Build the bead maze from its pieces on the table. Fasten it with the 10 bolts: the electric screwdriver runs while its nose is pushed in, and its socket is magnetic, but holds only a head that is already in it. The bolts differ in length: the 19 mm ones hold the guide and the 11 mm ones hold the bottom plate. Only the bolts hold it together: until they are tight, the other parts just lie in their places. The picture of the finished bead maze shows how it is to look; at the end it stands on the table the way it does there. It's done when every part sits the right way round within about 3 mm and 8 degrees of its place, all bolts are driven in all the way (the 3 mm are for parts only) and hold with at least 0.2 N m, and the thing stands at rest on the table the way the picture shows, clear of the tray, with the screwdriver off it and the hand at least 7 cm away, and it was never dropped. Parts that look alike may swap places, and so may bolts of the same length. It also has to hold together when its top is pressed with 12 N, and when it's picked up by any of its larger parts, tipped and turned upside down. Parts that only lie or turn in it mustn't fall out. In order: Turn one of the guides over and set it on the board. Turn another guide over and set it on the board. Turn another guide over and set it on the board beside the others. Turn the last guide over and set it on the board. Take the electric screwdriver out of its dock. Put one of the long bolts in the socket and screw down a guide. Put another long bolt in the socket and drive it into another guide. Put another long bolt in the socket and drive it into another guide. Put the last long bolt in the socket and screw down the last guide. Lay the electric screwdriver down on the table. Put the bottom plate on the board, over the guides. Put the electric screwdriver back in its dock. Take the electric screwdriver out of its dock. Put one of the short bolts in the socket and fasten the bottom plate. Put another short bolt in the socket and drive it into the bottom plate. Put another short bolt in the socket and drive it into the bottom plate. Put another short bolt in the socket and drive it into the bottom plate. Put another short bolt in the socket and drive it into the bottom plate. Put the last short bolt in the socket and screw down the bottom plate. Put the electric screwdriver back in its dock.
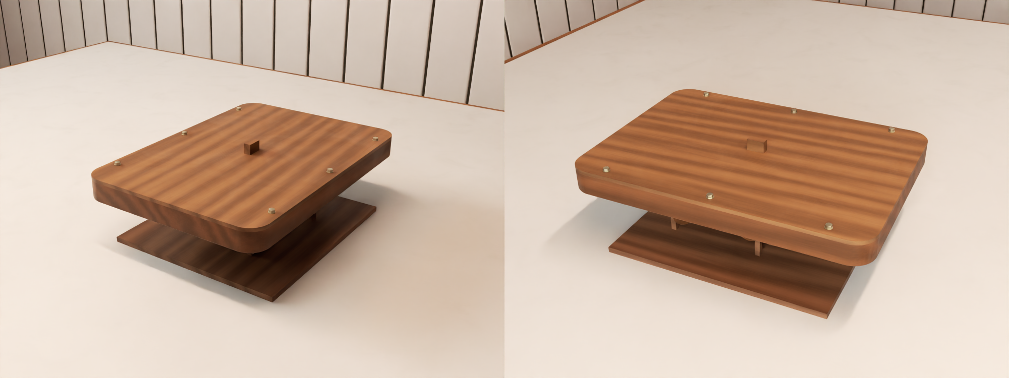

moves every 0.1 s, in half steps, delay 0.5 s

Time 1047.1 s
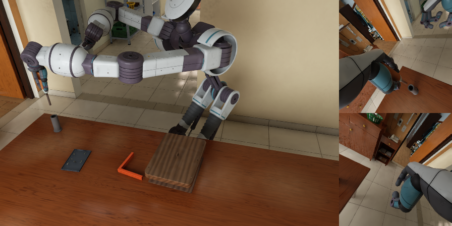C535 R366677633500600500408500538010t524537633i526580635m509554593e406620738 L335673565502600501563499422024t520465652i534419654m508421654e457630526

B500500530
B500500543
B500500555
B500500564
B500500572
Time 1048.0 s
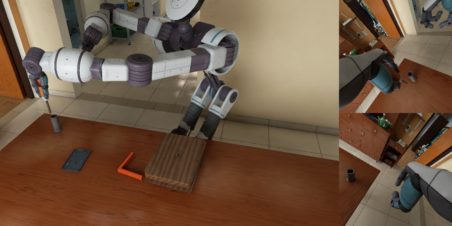C535 R368677613500600500404500528010t524537633i526580635m509554593e395620721 L344673541502600501572499430024t521465652i534419654m508421654e470630517

Li497515495 B500500574
B500500567
B500500558
B500500547
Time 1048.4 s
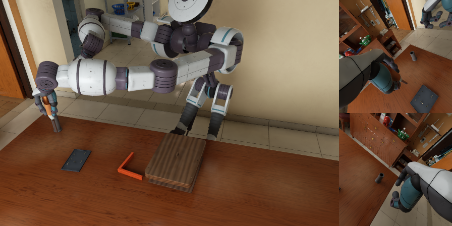C535 R377677575500600500400500507010t524537633i526580635m509554593e381620686 L369673500502600501585499447024t521465652i534419654m508421654e497630503

B500500535
B500500521
hold
hold
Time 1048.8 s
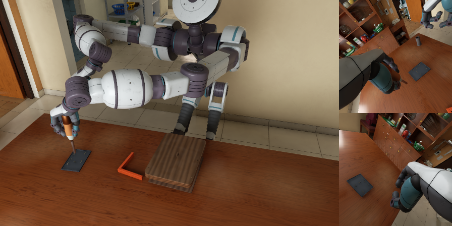C535 R394677540500600500401500485010t524537633i526580635m509554593e374620649 L402673465501600502594500466024t521465652i533419654m508421654e527630495

hold
hold
hold
hold
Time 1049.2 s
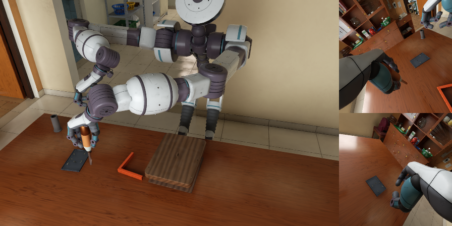C535 R405677523500600500403500475010t524537633i526580635m509554593e373620630 L421673450501600502597500476024t521465652i533419654m508421654e542630493

hold
hold
hold
hold
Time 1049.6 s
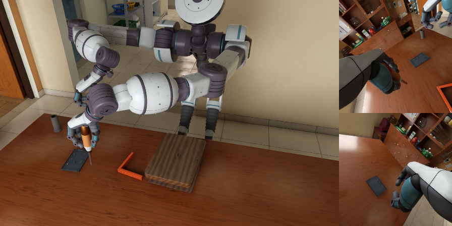C535 R405677524500600500403500475010t524537633i526580635m509554593e373620631 L421673450501600502597499476024t521465652i533419654m508421654e542630493

hold
hold
hold
Li498516495
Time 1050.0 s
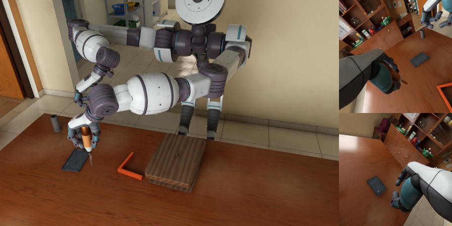C535 R405677524500600500403500475010t524537633i526580635m509554593e373620630 L421673450501600502597499476024t521465652i533419654m508421654e542630493

hold
Lt504478494
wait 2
Lt503478493
Lm501510496
Lt502478493
R499504498498508496500
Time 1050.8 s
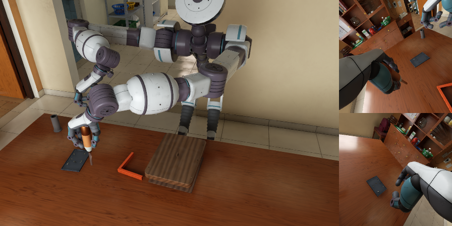C535 R405677524500600500403500475010t524537633i526580635m509554593e373620630 L421673450501600502597499476024t521465652i533419654m508421654e542630493

R496510495494516492500e496516497
R490520489488530484500
R485530487483546475500
R482538486481558469500 L505498511500502500500
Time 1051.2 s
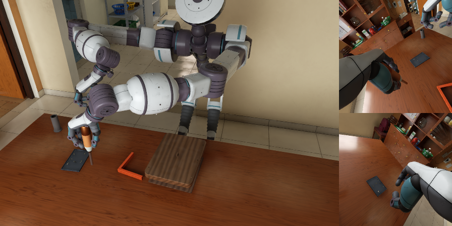C535 R405677524500600500403500475010t524537633i526580635m509554593e373620630 L421673450501600502597499476024t522465652i533419654m508421654e542630493

R481534483479564470500 L510486522501506502500
R481538484482566471500 L522476541501510502500
R483536484482568471500 L529470557503514501500
R484536485484570472500 L539462572503520501500
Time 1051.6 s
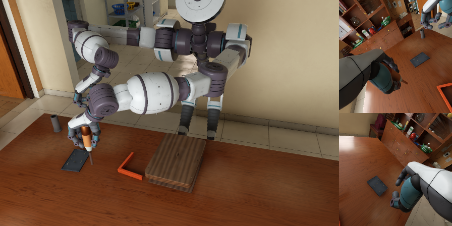C535 R404679522505600495401505485010t524537633i526580635m509554593e373622630 L421672450501600502597500477025t522465652i533419654m509421654e542628494

R482536486487570473500e500504491 L545458580504522503500
R484538485491570473500 L549458583503522501500e563498479
R484538485494570474500e502502486 L550456585503522501500
R486542489498572477500 L550464585504522498500
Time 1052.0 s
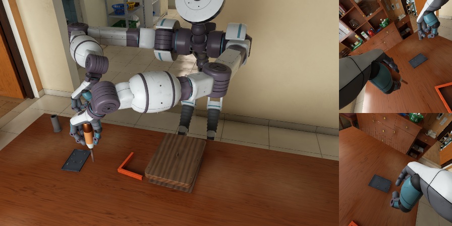C535 R401687518520595476407526526010t524537633i526580635m509554593e372626630 L423671454500600502596500473025t522465652i533419654m509421654e547628491

R484530485496572478500 L549454583502522499500
R488542493500572478500 L552464586502522499500
R487538491502572477500e501506484 L554464585502522499500
R488538488505572478500 L556464584501522497500
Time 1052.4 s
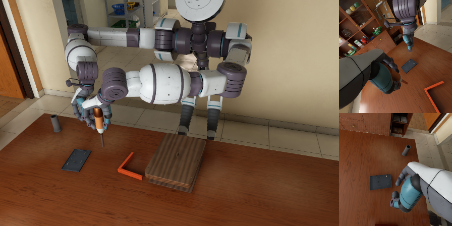C535 R398693514521587456437547562010t524537633i526580635m509554593e372628628 L431663470499600502592502460025t522465652i533419654m509421654e560626487

R486536489507572477500 L558464583500522496500
R487538491509572478500 L557466586500522496500
R487536491511572477500e501504479 L558466583498522496500
R489538490514570478500 L557470581498520496500
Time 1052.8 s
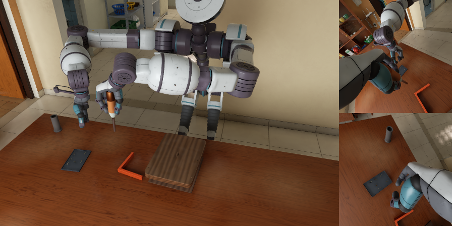C535 R394702511510584446484555582010t524537633i526580635m509554593e372629625 L442656487499600502584502446025t522465652i533419654m509421654e570625484

R489536492516570477500t500501500i500498500 L559474576497520495500
R489536492518570478500t500505500i501495500 L550484563497516495500
R487534491518570478500t500502499i500498499 L537492549498512496500
R489534490520568477500t500503499i500497499m500500496e502510477 L521502530501508497500
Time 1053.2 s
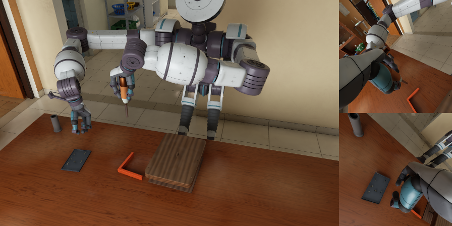C535 R391710509496586449536549579010t524537633i526580635m509554593e373631621 L453649504501600501575500434025t522465652i533419654m509421654e578621484

R489534490522568476500t500503499i500498499 L511506514
R489534490524566475500m500500496 L504506503
R489534490524562475500i500498499m500500496
R490540494522550481500t500502500i500498500m500500496
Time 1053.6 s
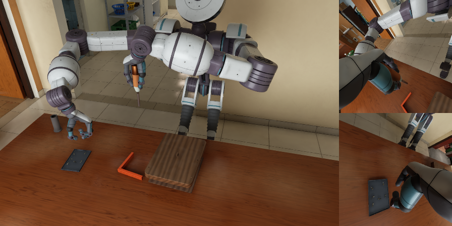C535 R388717508487592464577532555008t524538633i526578635m509554593e373633616 L465645519503600497566496425025t522465652i533419654m509421654e584618483

R492542497515538486500m500500496
R497542499509524491500t500499501i500501502m500500507e501512488
R500540500503512496500i500502501m500500507 Le498498501
R500530500m500500507e501508493
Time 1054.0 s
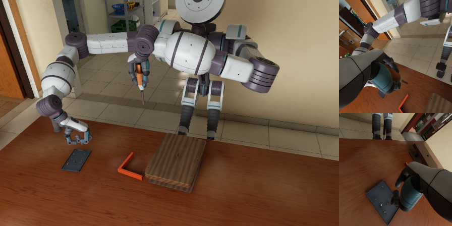C535 R386725506490598486598512514002t524542632i527575634m509554589e374635611 L468646523504600497563495423025t522465652i533419654m509421654e585619483

R498520501 Le501492502
Re502498495
Li498515495e497510499
R499494494e503490496
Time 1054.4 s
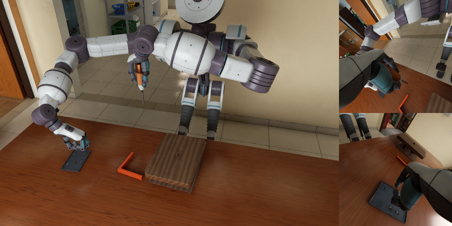C535 R385733506500600500599500486000t524543633i527573635m509554586e374639607 L468646523504600497563495423025t522465652i533419654m509421654e585619483

R503508505502500499500 Le497510499
Re503490496
Le496510497
hold
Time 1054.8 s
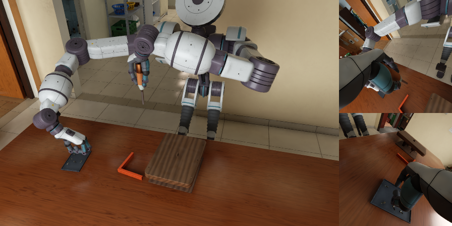C535 R385739507500600501599500485002t524542633i527575635m509554593e374642606 L468647523505600497563495423025t522465652i533419654m509421654e585619483

hold
hold
Lm499511495
hold
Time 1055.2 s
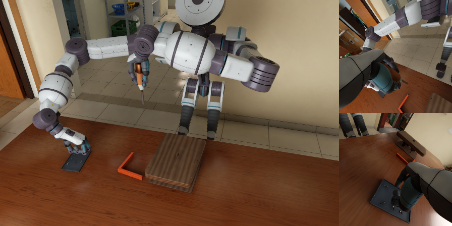C535 R385739506500600500599500485003t524542633i527575635m509554593e374642606 L468647523504600498563495423024t522465652i534419654m509421654e585619483

hold
Lt502478494
hold
hold
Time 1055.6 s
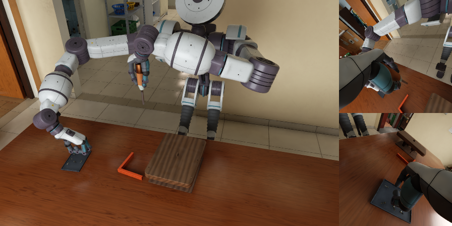C535 R385738506500600500599500484003t524542633i527575635m509554593e375640606 L468646523504600497563495423024t522465652i534419654m509421654e585619483

R499502503
R503504510
R505510520
R508516530500502500500
R507520534
R509522527
R504520518
R503516507
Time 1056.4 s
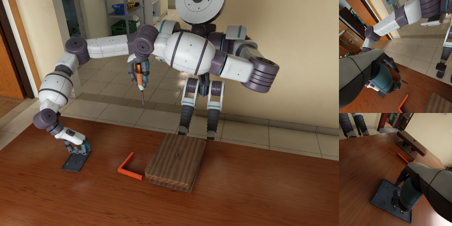C535 R385738507500600500599500485003t524542633i527575635m509554593e375641606 L468646523504600497563495423024t521465652i534419654m509422654e585619483

R501510502
hold
hold
hold
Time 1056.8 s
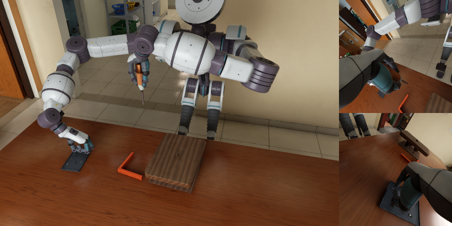C535 R387742513500600500599500484003t524542633i527575635m509554593e374642612 L468646523504600497563495423024t521465652i534419654m509422654e585619483

hold
hold
hold
R500502500
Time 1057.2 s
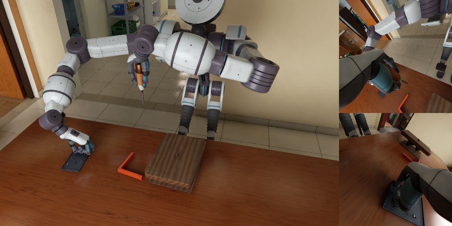C535 R387745514500600500599500484003t524542633i527575635m509554593e374642612 L468646523504600497563495423024t521465652i534419654m509422654e585619483

hold
R500502500
R500502500
Rt500501500
hold
Rt500503499i500498499m500500499
R500502500t500504498i500496498m500500496
Rt501505498i501495498
Rt501504498m500500496
R500500500t500503499m500500496
R500502500t500502500i500498500m500500496
Rt500502500m500500496 Lm500510496
Rt500502500i500498500m500500496
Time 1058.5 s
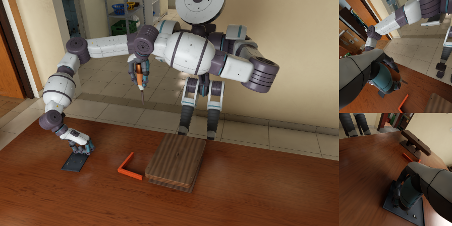C535 R387745513500600500599500484000t524545632i527572634m509554590e374643612 L468646523504600497563495423024t521465652i534419654m509422654e585619483

Rt500502500i500498500m500500496
Rt500502500i500498500m500500496
Rm500501497
Rt500503499i500497499m500501498
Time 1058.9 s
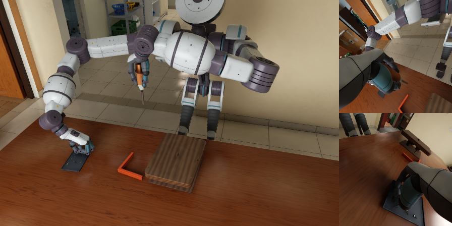C535 R387745513500600500599500484000t525549631i528569633m509554585e374643612 L468646523504600497563495423024t521465652i534419654m509422654e585619483

hold
hold
hold
hold
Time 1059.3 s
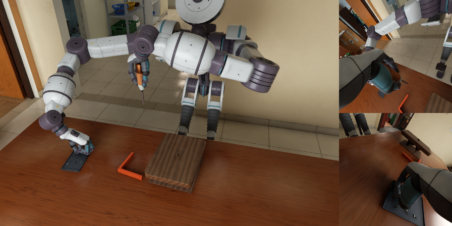C535 R387745513500600500599500484000t524549632i528568634m509554580e374643612 L468646523504600497563495423024t521465653i534419654m509421654e585619483

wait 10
Lt503478494
Ri500497499
Rt500501500i500499500
Rt500499500i500501500
hold
Rt500498500i500502500
hold
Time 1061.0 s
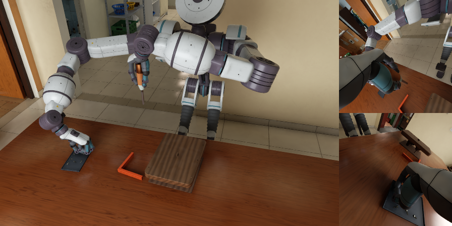C535 R387745513500600500599500484000t524550632i528568634m509555579e374643612 L468646523504600497563495423024t522465653i534419654m509421654e585619483

hold
R501502497
R500500496i499502501
R500500496
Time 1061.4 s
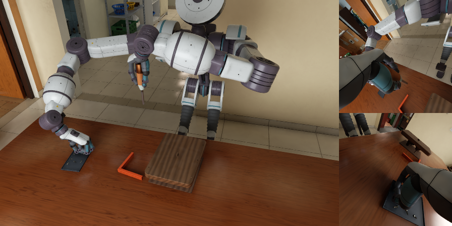C535 R387745513500600500599500484000t524549632i528569634m509555579e374643612 L468646523504600497563495423024t522465653i534419654m509421654e585619483

hold
Ri500501500
hold
hold
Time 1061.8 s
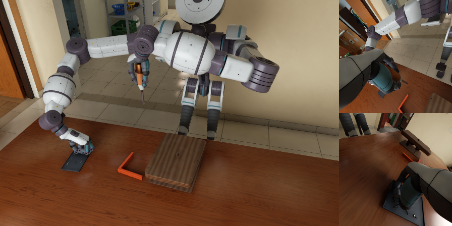C535 R387745513500600500599500484000t524548632i528570633m509555579e374643612 L468646523504600497563495423024t522465653i534419654m509421654e585619483

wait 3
R500502500
Rt500502501i500499501m500499514
Rt500503501i500497501
Rt500503501
Rt500503501i500496501
Ri501496500
Rt500499500i500499500
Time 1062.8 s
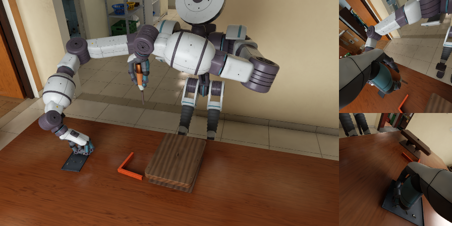C535 R387745513500600500599500484000t524548632i527571634m509555579e374643611 L468646523504600497563495423024t522465653i534419654m509421654e585619483

Rt500503498i500497498m500500499
Rt501505497i501495498m500499496
R498502501t501506497i501494498
Rm500500496
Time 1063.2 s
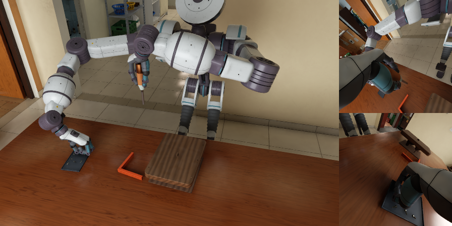C535 R387745513500600500599500484000t524551634i527569636m509554593e374643611 L468646523504600497563495423024t522465653i534419654m509421654e585619483

Rm500500496
Rm500500496
Rm500500496
Rm500500496
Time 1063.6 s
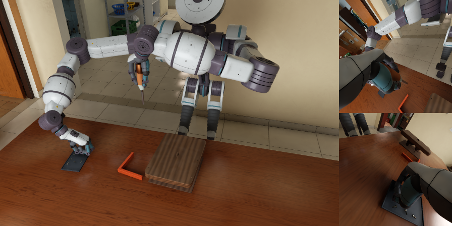C535 R387745513500600500599500484000t524552633i528567635m509554591e374643611 L468646523504600497563495423024t522465653i534419654m509421654e585619483

Ri501497498m500500496
Rt500503498i500498498m500501497
Rm500501499
Ri500498499m500501501
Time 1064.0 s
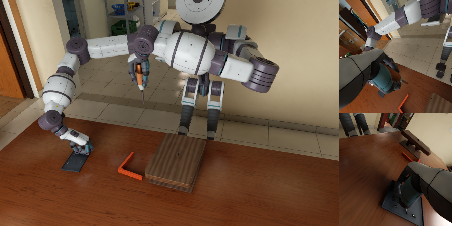C535 R387745513500600500599500484000t524551633i528567635m509554586e374643611 L468646523504600497563495423024t522465653i534419654m509421654e585619483

Rt501503499m500500502
Rm500500502
hold
Rm500500501
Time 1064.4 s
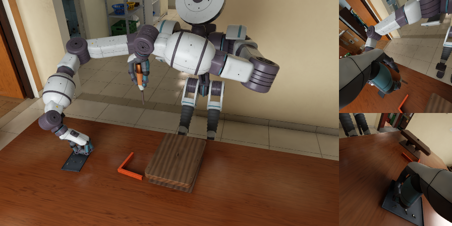C535 R387745513500600500599500484000t524552633i528567635m509554581e374643611 L468646523504600497563495423024t522465653i534419654m509421654e585619483

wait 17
Lt502478494
hold
hold
hold
hold
hold
hold
hold
